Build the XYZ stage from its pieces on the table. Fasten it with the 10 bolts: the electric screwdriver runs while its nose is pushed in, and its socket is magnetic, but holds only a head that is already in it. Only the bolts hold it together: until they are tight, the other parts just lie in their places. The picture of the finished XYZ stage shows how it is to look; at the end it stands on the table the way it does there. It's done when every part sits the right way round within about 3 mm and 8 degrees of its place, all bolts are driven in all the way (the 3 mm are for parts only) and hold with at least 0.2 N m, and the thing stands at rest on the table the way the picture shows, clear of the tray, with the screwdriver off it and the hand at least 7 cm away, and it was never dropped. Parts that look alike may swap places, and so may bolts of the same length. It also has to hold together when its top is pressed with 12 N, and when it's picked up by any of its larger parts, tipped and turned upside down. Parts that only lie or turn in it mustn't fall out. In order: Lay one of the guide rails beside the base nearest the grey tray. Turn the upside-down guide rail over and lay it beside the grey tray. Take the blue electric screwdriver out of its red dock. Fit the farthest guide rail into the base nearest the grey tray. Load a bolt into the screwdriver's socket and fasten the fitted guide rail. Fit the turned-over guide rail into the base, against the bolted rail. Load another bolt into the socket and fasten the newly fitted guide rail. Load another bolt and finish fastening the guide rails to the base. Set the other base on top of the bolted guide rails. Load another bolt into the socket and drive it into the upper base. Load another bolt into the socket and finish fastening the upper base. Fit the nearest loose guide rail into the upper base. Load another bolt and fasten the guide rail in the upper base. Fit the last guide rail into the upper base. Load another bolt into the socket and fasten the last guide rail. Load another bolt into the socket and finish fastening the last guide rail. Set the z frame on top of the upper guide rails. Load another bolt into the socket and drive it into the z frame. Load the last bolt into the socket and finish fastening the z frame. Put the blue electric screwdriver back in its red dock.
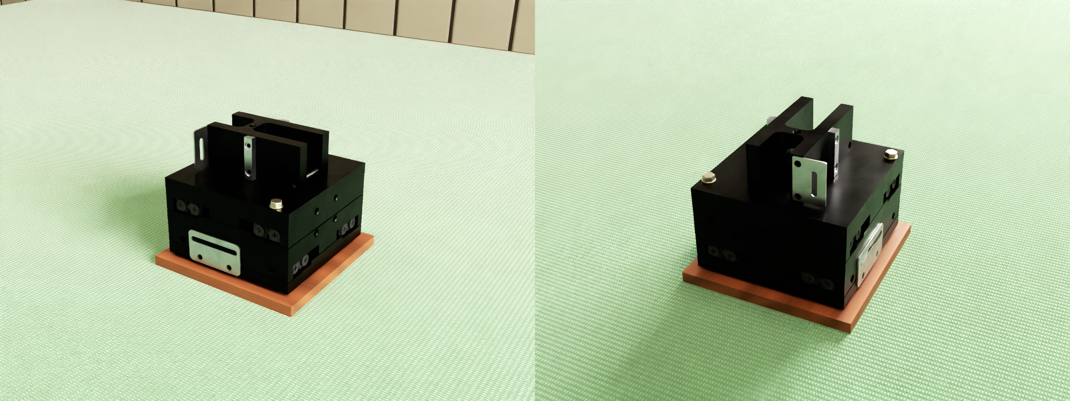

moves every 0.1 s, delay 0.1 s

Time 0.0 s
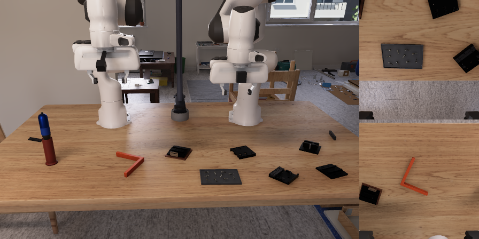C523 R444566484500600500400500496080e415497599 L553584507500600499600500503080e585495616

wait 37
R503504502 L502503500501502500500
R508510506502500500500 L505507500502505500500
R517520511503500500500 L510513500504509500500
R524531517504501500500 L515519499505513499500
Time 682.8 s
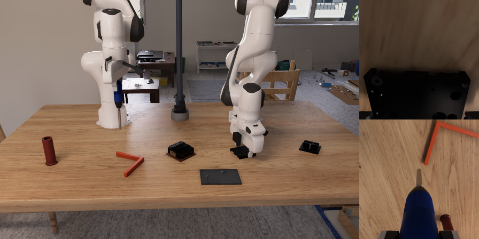C523 R439586534500600500486500401035e407499645 L569657534498600505536506407080e586507581

L499501502
L499501504499500500500
L499500503498500500500
L499501502498500499500
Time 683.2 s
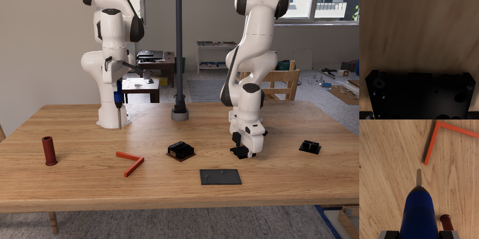C523 R439586534500600500486500401035e407499645 L569657534497600504536505407080e586508581

L498501502498500499500
L498502503498500499500
L499502503498500499500
L499502503498500499500
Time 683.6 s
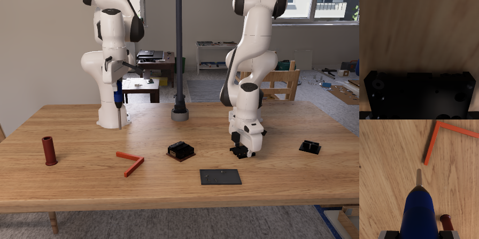C523 R439586534500600500486500401035e407499645 L568657535499600501536501407080e584508581

hold
hold
hold
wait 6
L500500500500500500490
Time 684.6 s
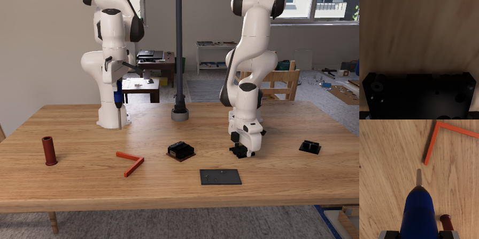C523 R439586534500600500486500401035e407499645 L568658536500600499536499407080e582508581

hold
hold
hold
hold
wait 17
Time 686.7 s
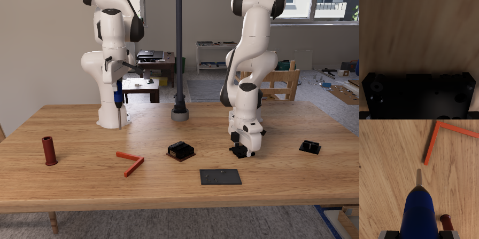C523 R439586534500600500486500401035e407499645 L568658536500600499536499407079e582508581

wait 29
L500499500
L500496500
L499491500
L494483500500499500500
L487477500500498500500
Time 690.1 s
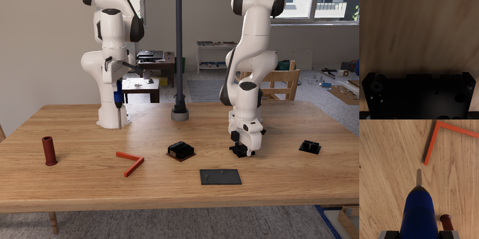C523 R439586534500600500486500401035e407499645 L568656536499600499536499407079e582507583

L474475498499496500500
L462476498500494500500
L453478498500493499500
L449481497499493500500
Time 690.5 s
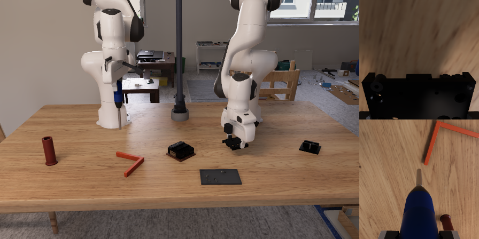C523 R439586534500600500486500401035e407499645 L558646535499600499542499409079e581502593

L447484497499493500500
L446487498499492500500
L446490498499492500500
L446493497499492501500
